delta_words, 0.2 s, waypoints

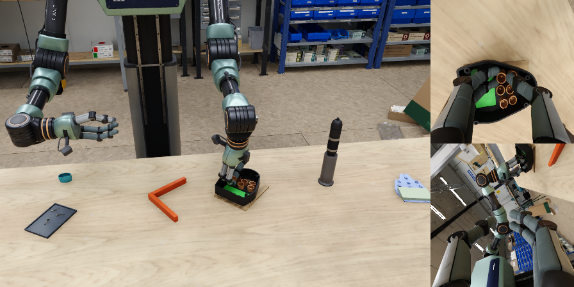R -288 503 921, 99 0 14, -7 87 49, 24, tips 0 -21 146, 12 20 146, -12 20 147. L 57 678 914, -3 97 25, 65 -17 74, 9, tips 0 14 145, 12 -12 146, -12 -13 146. Base. Camera 720, 0 52 85, 100 0 0

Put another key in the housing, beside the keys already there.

R right 0 tipaway 0t500499500i500500500m500501499 L open 8t500503500i500496500m500498500 B501500500
